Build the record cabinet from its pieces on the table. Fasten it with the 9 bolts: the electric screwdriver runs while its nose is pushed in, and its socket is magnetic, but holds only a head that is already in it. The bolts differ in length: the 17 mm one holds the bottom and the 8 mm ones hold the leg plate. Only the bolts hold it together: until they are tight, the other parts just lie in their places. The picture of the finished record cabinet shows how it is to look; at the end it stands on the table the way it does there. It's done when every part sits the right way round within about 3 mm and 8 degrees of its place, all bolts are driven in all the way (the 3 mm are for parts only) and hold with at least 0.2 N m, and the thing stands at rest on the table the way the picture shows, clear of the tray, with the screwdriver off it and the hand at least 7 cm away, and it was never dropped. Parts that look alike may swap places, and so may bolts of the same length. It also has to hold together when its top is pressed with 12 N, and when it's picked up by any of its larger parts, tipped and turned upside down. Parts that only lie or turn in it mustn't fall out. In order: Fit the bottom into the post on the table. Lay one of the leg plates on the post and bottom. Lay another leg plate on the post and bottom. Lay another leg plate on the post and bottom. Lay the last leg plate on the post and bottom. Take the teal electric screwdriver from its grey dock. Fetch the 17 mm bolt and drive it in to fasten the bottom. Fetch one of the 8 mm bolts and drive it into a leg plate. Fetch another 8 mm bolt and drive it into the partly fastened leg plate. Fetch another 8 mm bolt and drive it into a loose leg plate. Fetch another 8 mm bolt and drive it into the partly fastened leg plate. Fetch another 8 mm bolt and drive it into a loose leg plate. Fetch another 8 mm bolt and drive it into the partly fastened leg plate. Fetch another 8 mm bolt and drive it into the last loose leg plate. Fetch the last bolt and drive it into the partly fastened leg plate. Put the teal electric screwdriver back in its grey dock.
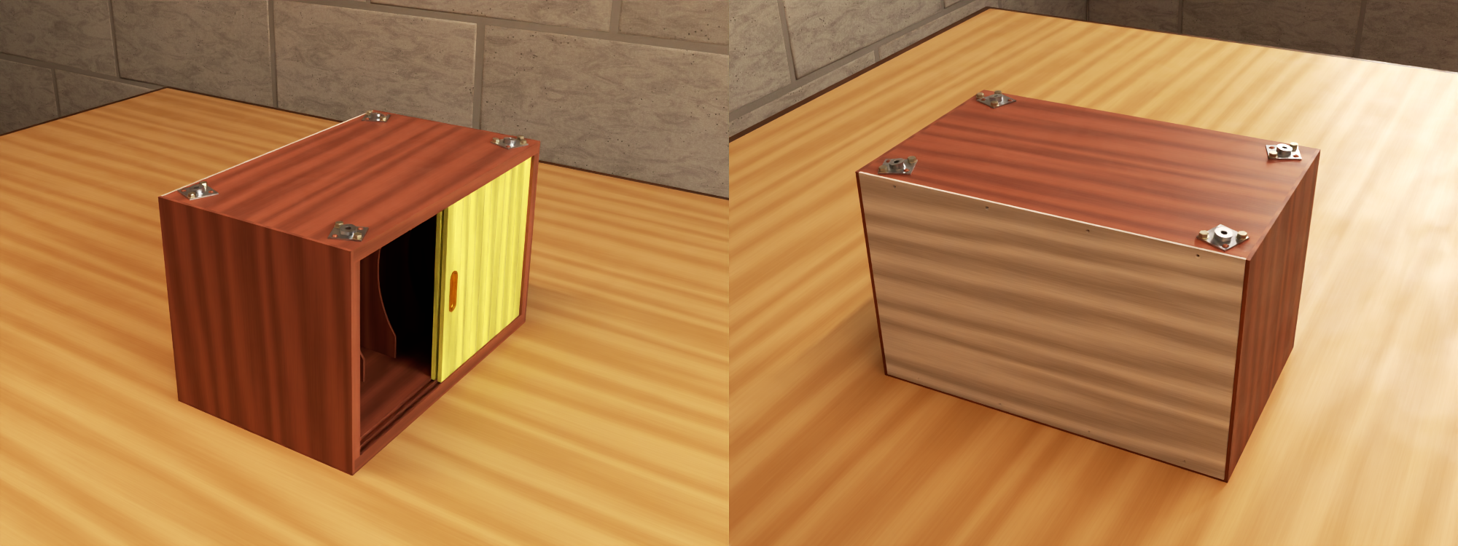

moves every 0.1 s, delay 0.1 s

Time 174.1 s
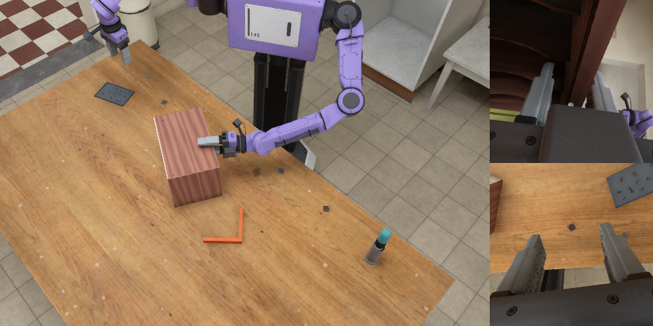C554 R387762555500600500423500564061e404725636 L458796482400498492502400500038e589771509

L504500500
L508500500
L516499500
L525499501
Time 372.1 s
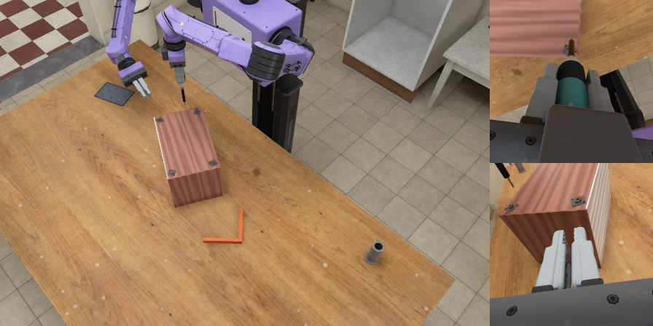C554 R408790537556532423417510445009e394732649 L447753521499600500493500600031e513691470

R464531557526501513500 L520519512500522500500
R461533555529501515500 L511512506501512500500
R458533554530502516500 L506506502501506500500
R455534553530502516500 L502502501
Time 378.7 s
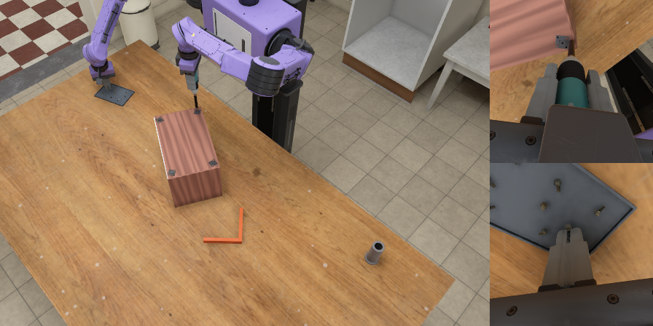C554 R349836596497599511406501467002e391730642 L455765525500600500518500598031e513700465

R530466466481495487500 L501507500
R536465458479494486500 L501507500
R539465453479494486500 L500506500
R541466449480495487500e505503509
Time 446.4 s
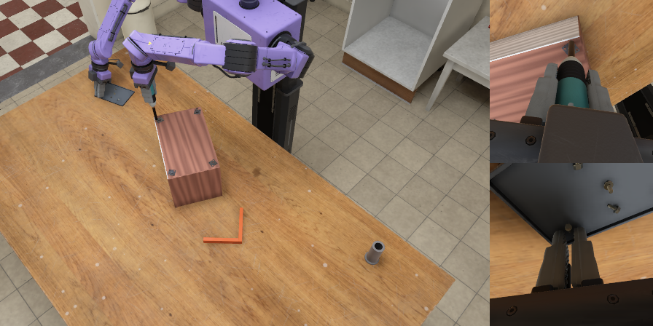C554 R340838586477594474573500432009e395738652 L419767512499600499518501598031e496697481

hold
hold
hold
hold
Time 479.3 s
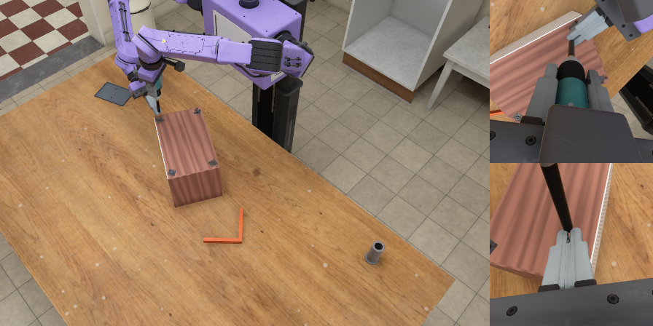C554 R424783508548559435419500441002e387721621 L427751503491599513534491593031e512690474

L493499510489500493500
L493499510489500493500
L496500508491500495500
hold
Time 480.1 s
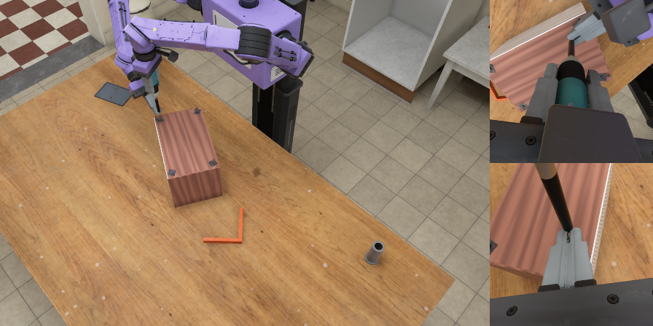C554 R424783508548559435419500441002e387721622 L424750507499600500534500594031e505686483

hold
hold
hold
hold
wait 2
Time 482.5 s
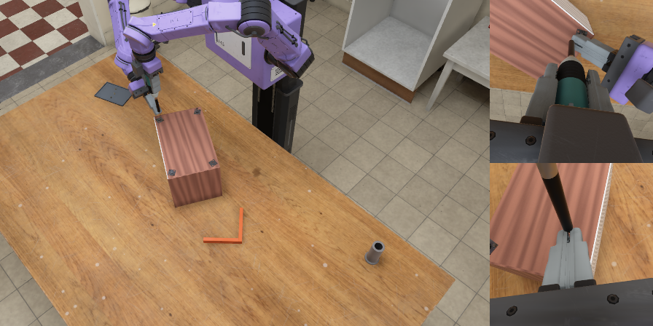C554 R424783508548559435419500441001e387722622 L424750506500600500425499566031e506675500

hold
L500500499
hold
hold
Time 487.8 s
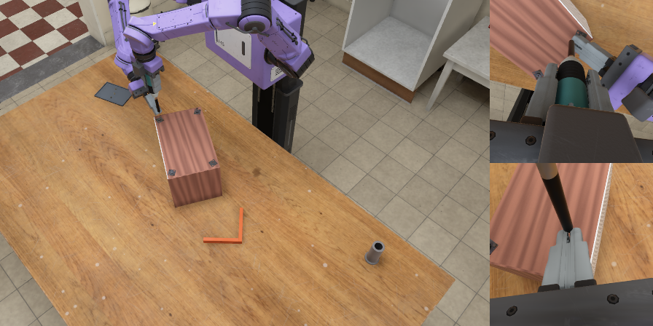C554 R424783508548559435419500441002e387722622 L424750506500600500421500561031e506675501

hold
hold
R500499501 L500498500
R499498502 L501496500
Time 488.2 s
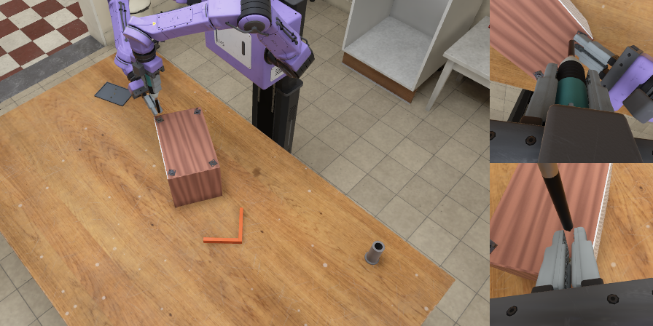C554 R423783508548558434419499441009e386722622 L424751506500600500421500561031e506675501

R497496505500499501500 L501493499
R494494510498495505500 L502488495
R491494514495488512500 L504485487
R488495518491479522500 L508486473500501500500
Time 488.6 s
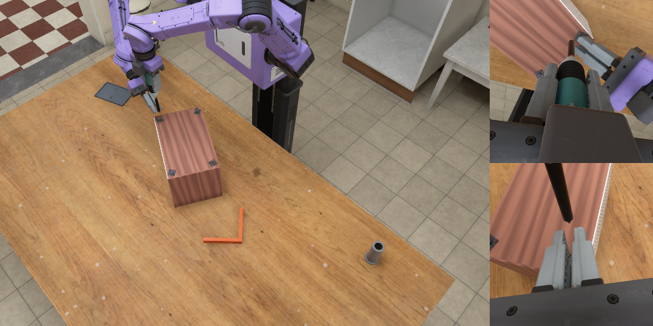C554 R422781511548559435422494437009e387722625 L424748505500600500421500561031e507675501

R486499521488469530500 L511490459
R484502523485461536500 L515498446500502500500
R482506526483456539500e501511514 L517505438e516507470
R480510530482452539500 L519511435500502500500
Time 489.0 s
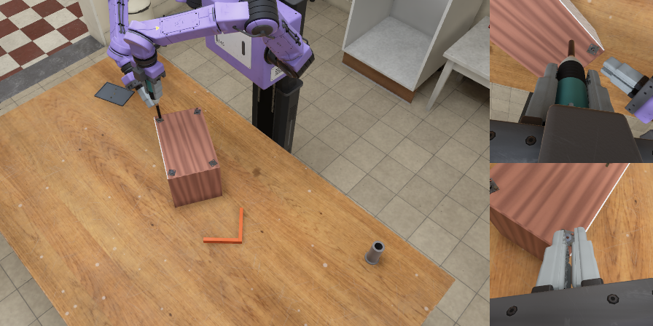C554 R418781517548566443452465419009e387723629 L428746492500600500422500562031e510675496

R477514534482450538500 L520515435
R475516537483448536500 L520518437
R474518539483447534500 L519520438500501500500
R472520541484445532500 L518521441e510516472
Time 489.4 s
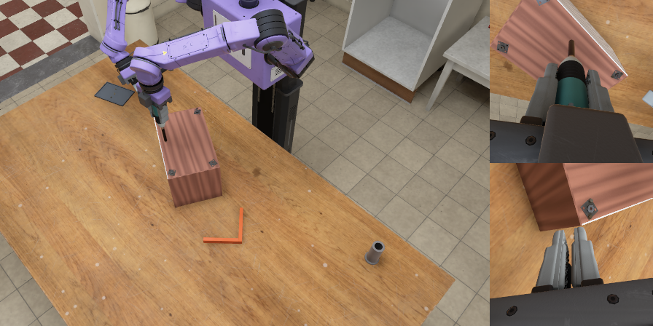C554 R410785528546576454520441422009e388727634 L434751471500600500423500564031e515678486

R470522544484444530500 L516522448499501500500
R468524546485442527500e505513516 L513521457499501500500
R468525548485441525500 L509519469e502513484
R467526549486440523500e505513515 L505514480
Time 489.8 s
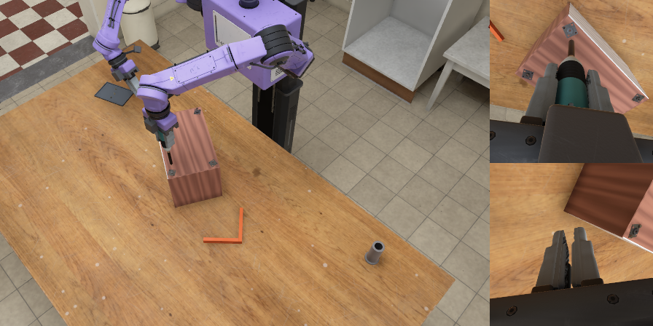C554 R400793541544584468577447465009e390730640 L439758454500600500424500565031e518683478

R466526549486439521500 L503508489
R466528550487438518500
R467528549488438516500 L501501498500501500500
R467529549488437514500
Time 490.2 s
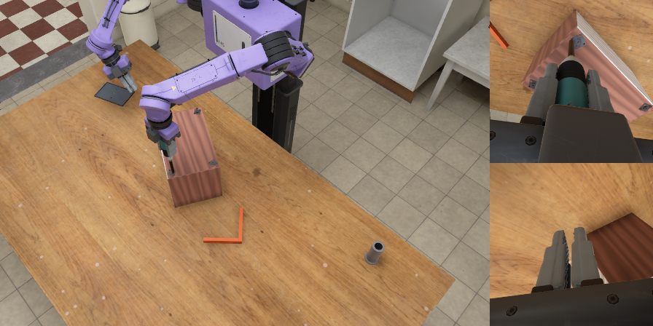C554 R389801557540590483589467532009e391734644 L440762450500600500424500565031e518686475

R467529548489436511500
R467529547490436509500
R468528545491436506500
R469528544492435504500
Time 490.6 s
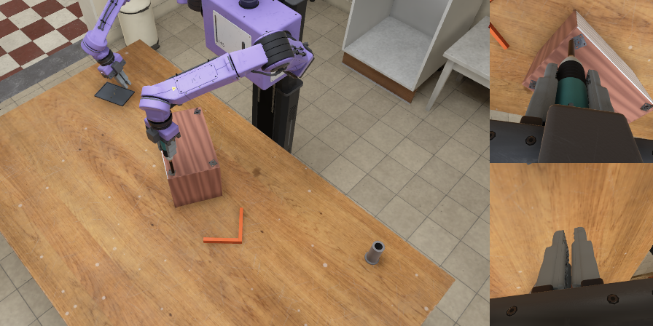C554 R378810572535594498547484587009e392736647 L440762450500600500424500565031e518687475

R471527542492435502500e501510500
R473527540493435499500
R474526538494437497500
R475526536495441496500
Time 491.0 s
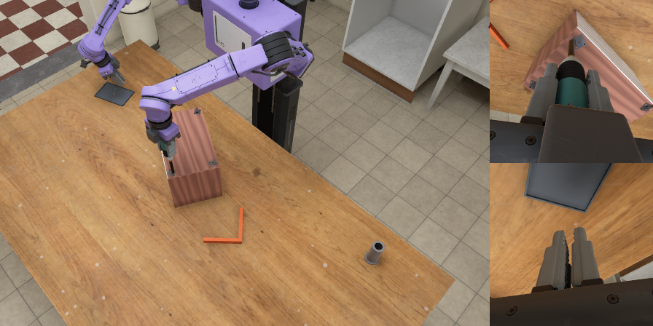C554 R369819585530595513477494597009e393738647 L440762450500600500424500565031e518687475

R477527533497450496500
R480528529498462496500
R484526524499475497500
R489521516
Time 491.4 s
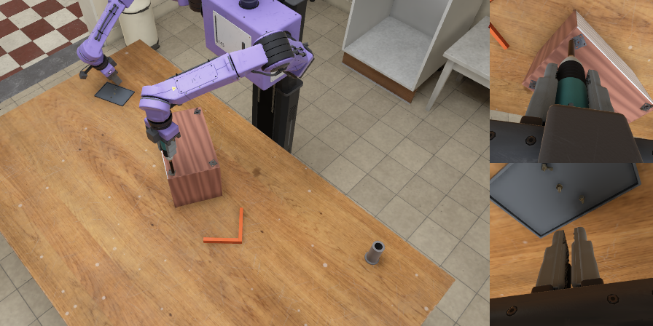C554 R361828596524594524430499571009e392741646 L440762450500600500424500565031e518687475

R494514509
R497507504
hold
hold
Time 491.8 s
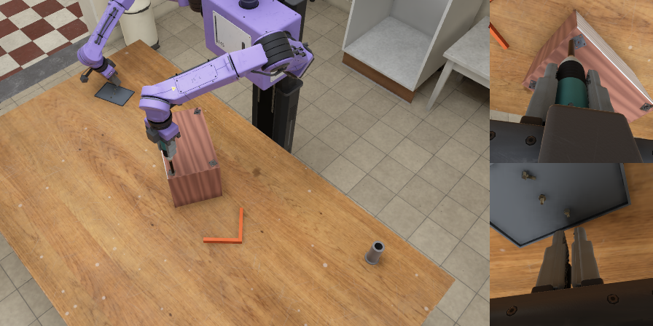C554 R359833599523594526425500566009e392742645 L440762450500600500424500565031e518687475

hold
hold
hold
hold
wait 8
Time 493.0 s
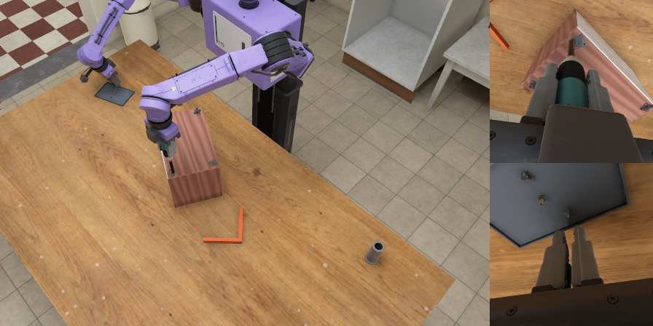C554 R359833599523594526425500566009e392742645 L440762450500600500424500565031e518687475

hold
L500499501
R501502500500499500500 L500501501
R501506500 L500503502
R500510500500498500500 L500506502
R500513501500498500500 L500507502
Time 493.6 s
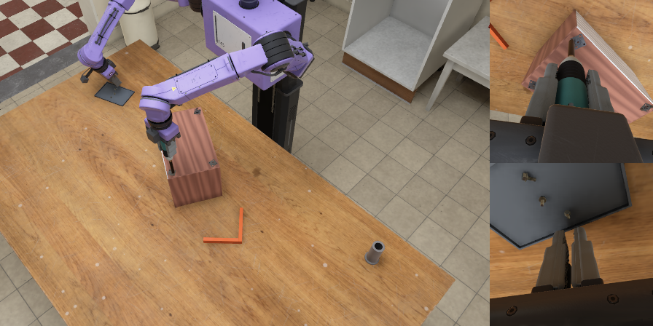C554 R359834599523594526424500565009e391743644 L440763450500600500424500565031e518687475

R500512501 L500507502
R500510501e501507498 L500505501
R500507500 L500504501
R501505500
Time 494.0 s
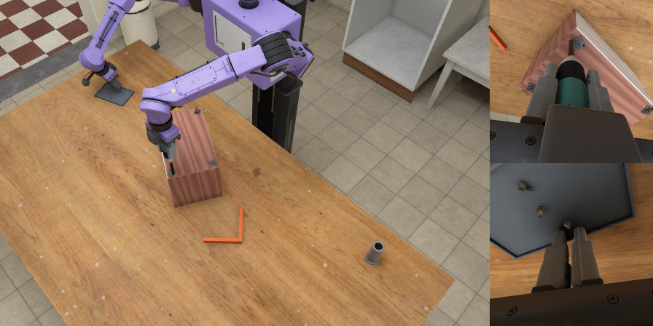C554 R359838599522594526423500564009e391744643 L440765450500600500424500565031e518687474

hold
L500500500
hold
hold
hold
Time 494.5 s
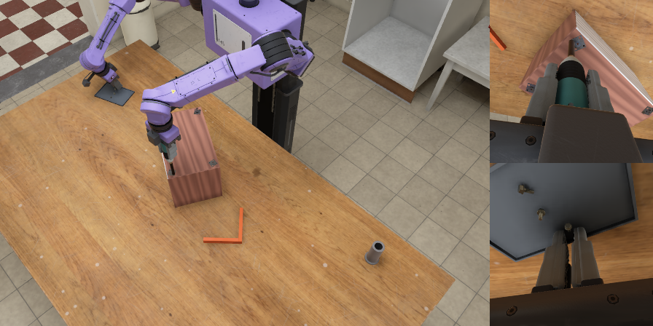C554 R359838599522594526423500564009e391745643 L440766450500600500424500565031e517686474

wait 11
R500501500500500500491
hold
hold
hold
L500500500
R500498500 L500502500
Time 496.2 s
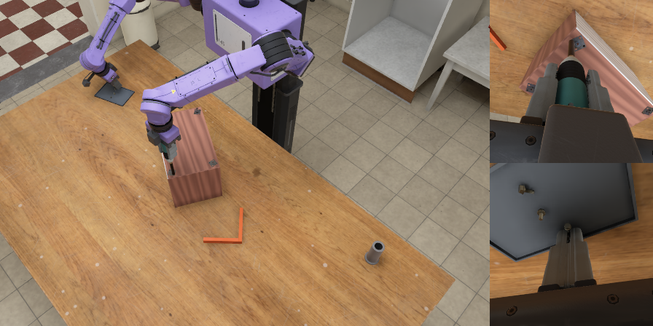C554 R359838599522594526423500564002e391745643 L440766450500600500424500565031e517686474

R501494499500503500500 L500504500
R502489497500509501500 L500505501
R505484493500520503500 L500507501
R508481488502534505500 L500508500
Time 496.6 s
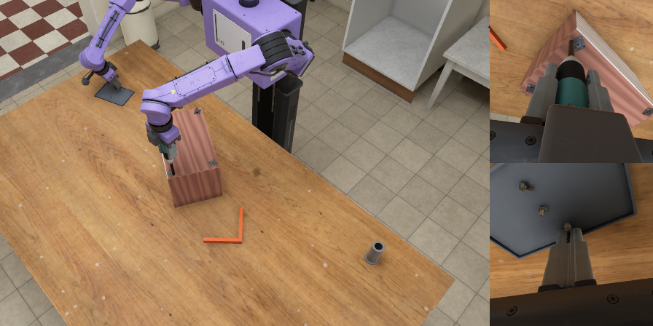C554 R360836598523594524429499570002e392744644 L440766451500600499424501565031e517686474

R511479483503547505500
R514479479504556504500
R517478474505561503500
R520477470506563501500e504494509 L500506500
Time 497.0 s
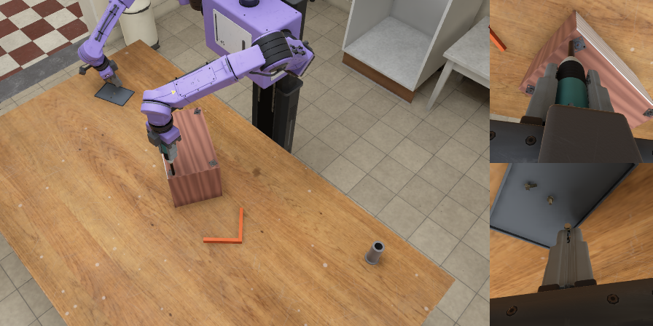C554 R364829592528595513479493598002e393741647 L440767451500600499424500565031e517687474

R523476467508564499500
R525475464508564497500
R527475461509564495500
R529474458510563492500
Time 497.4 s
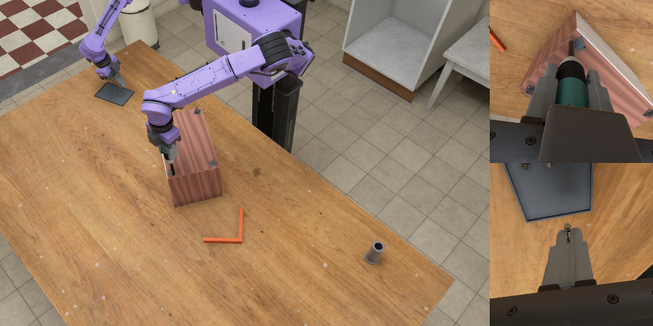C554 R372821581534594498548485586002e394739649 L440767451500600499424501565031e517687474

R530473456511563489500
R531473454512563487500
R532472453512562485500e498497497
R533472452513561483500 L500506500
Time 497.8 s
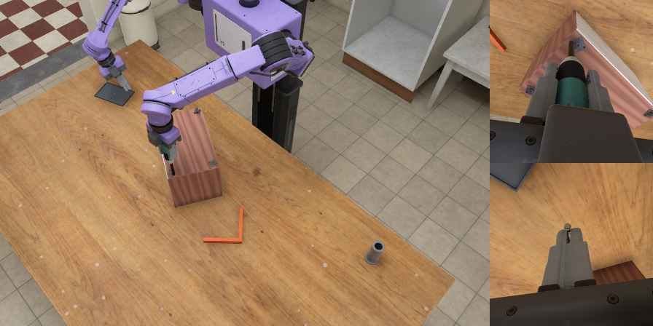C554 R380813569538591485587470540002e394737649 L440767451500600499424501565031e517687474

R533471452513560480500
R534471451514559478500
R534471451515558476500
R534472450515557474500e494495488
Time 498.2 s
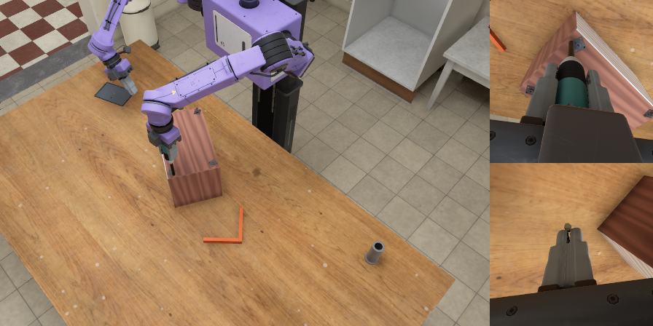C554 R391804554543586471582450473002e393735647 L440767451500600499424501565031e517688474

R533473451516556472500
R532474451516555470500
R531476453516554467500
R530477454517553465500
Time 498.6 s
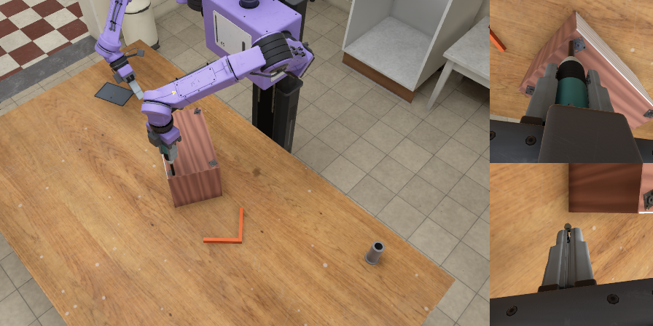C554 R403795538546578458531441425002e390733642 L440767451500600499424500565031e517688474

R529479456517551463500e494492482
R528480457517549462500
R527482459517547461500
R526484461516543461500
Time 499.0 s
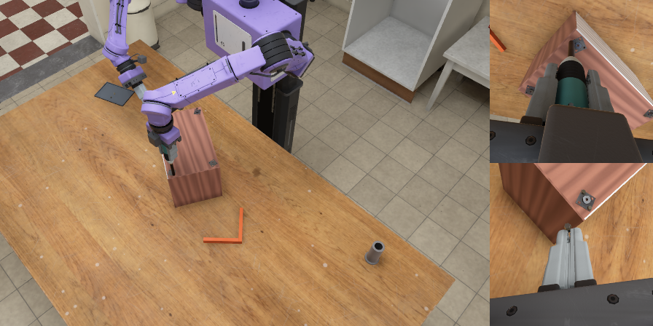C554 R414787522548567443455464419002e388729634 L440767451500600499424500565031e517687474

R523486464514537465500e496490477
R522489467511528473500
R519492472507519482500 L500505500
R514496478504510490500
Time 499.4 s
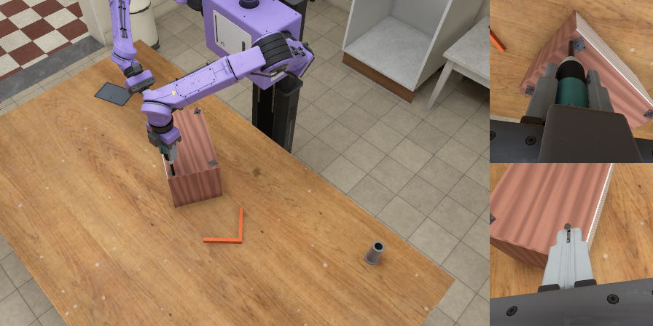C554 R421783511548559435422496438002e387725626 L440767451500600499424500565031e517688474

R509498485
hold
hold
hold
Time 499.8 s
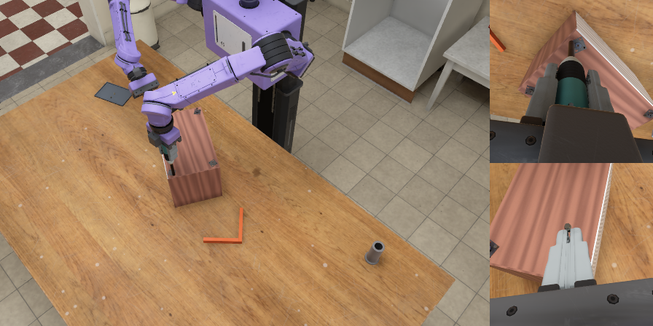C554 R424782508548558434419500441002e386723622 L440768451500600499424500565031e517688474

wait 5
L500504500
L500503500
L500500500
L500497500
L500492500
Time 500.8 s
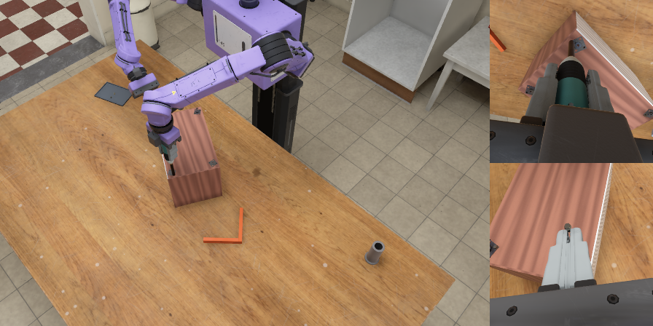C554 R424782508548558434419500441002e386723622 L440767450500600499424500565031e517687474

L500487501
L499479503
L497469510500499500500
L496466520
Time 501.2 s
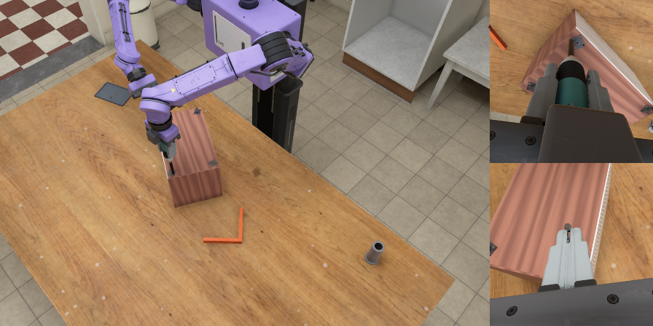C554 R424782507548558434419500441002e386723622 L440762451500600500424500565031e518686476

L492465534500498500500e501483516
Re499503501 L490467546
L487471556
L486475563500499500500
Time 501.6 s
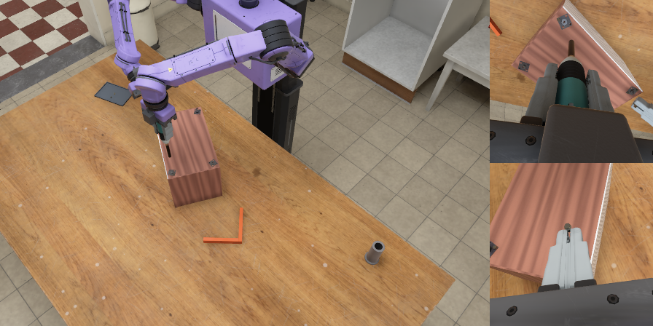C554 R424782507548558435419500441002e386724622 L437751464500600500423500564031e518680482

L485480567500499500500
L485484568500498500500
L484488567e487492529
L484493563
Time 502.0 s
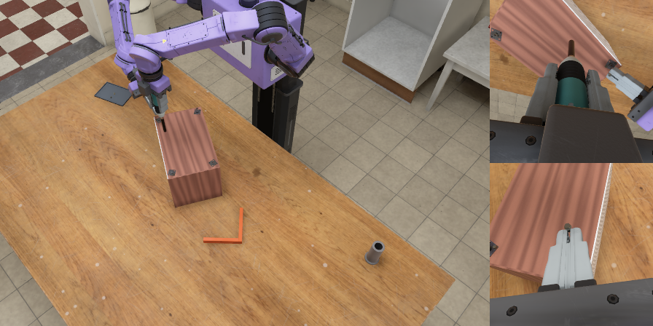C554 R424782508548558434419500441002e386724622 L431745486500600499422500562031e514674492

L485499554501499500500
L487503543
L491505530
L495504518
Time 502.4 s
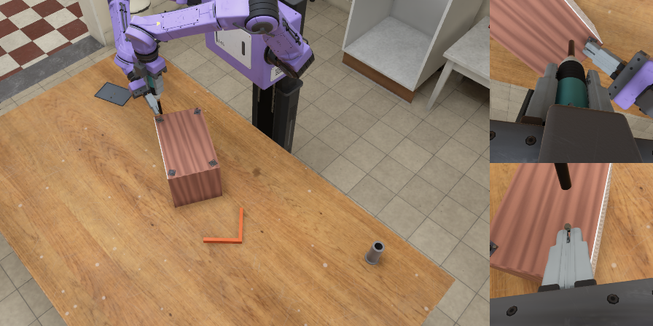C554 R424782508548558434419500441002e386724623 L427746501500600500421500562031e509674499

L498502508
hold
L500500501
hold
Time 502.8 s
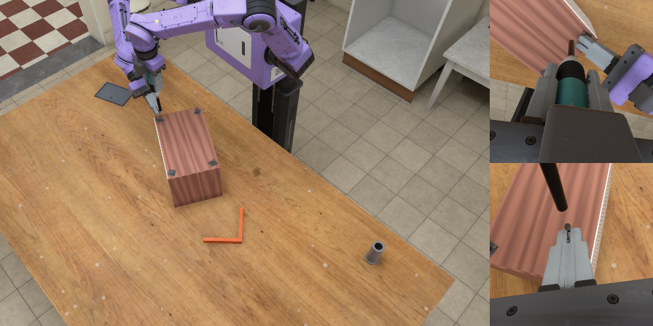C554 R424782508548558434419500441002e386724623 L426746504500600500421500562031e509674500

hold
hold
L501499500e500505487
Le500513470
Le499522456
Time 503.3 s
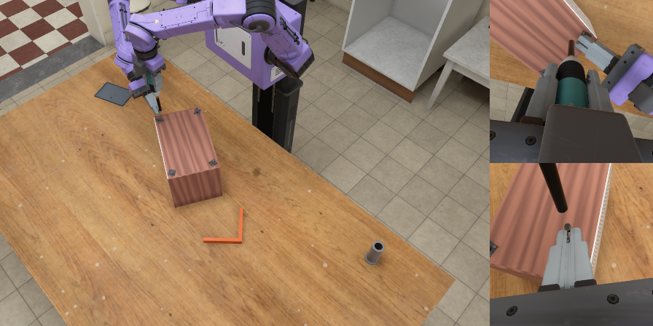C554 R424782508548558434419500441002e386724623 L426746504500600500421500562031e509675497

Le496530452
Le494535453
Le492540457
Le490543461
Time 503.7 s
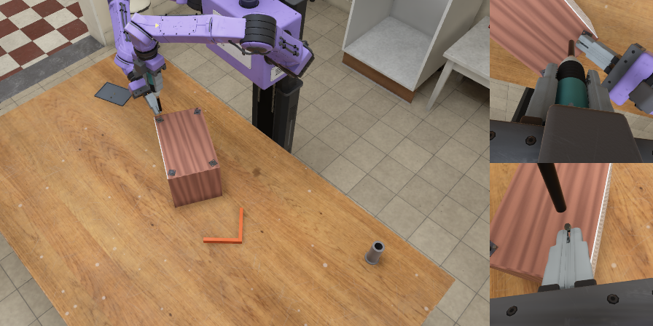C554 R424782507548558434419500441002e386724623 L426746504500600500421500562031e507686481

Le488545466
Le486547471
Le485548477
Le484548482
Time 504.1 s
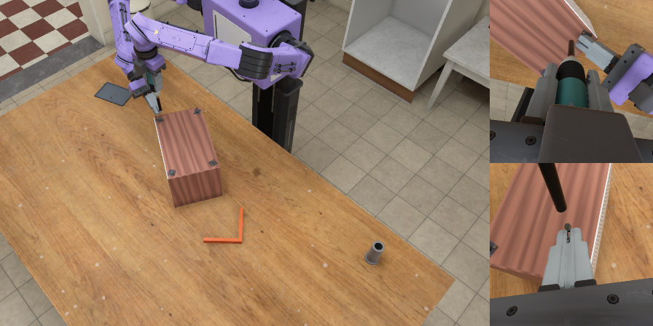C554 R424782508548558434419500441002e386724623 L426746504500600500421500562031e503701471

Le487537489
hold
hold
hold
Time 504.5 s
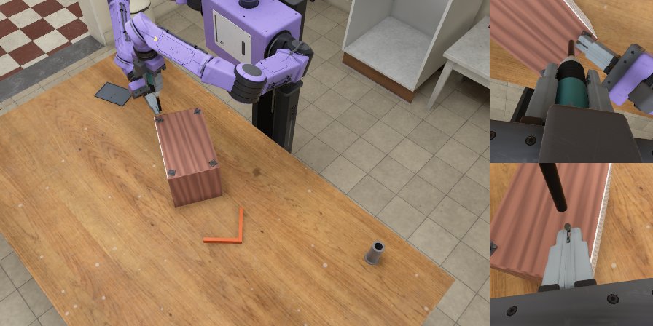C554 R424782508548558434419500441002e386724623 L426746503500600500421500562031e501710468

hold
L500499500
hold
hold
hold
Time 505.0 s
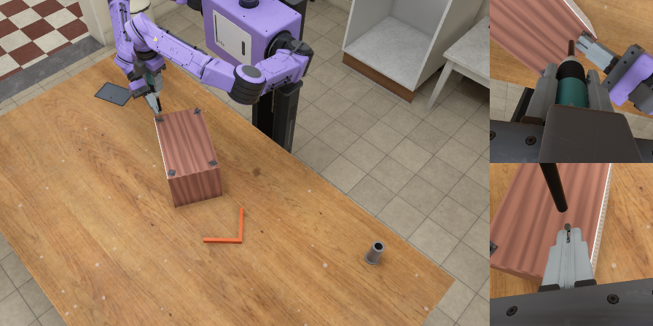C554 R424782508548558434419500441002e386724623 L426746503500600500421500562031e500710468

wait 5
L499500502
L497502504
L495504506
L494506507500499500500
L495506506
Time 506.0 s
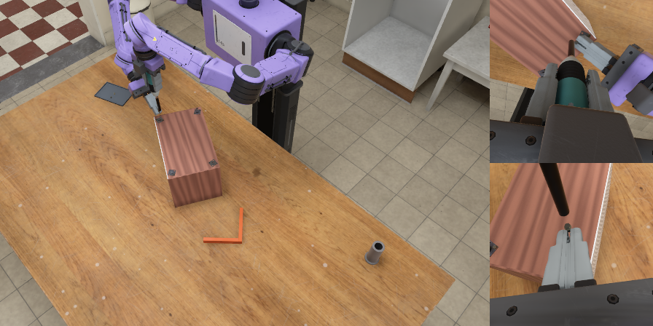C554 R424782508548558434419500441002e386724623 L425747504500600500421500562031e499710469

L497505503
L499503501
hold
hold
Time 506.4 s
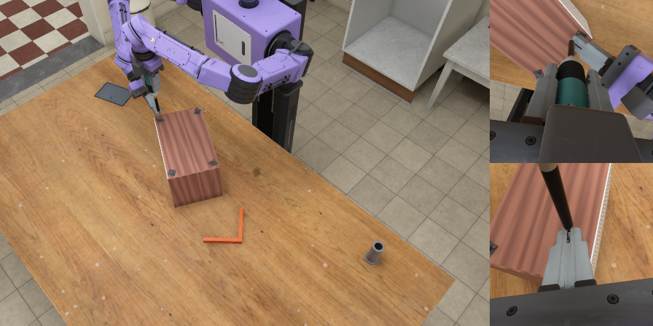C554 R424782508548558434419500441002e386724623 L424749506500600500421500561031e498711470

hold
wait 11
L501500501500502500500
L501500501500513500500
L501500501500526500500
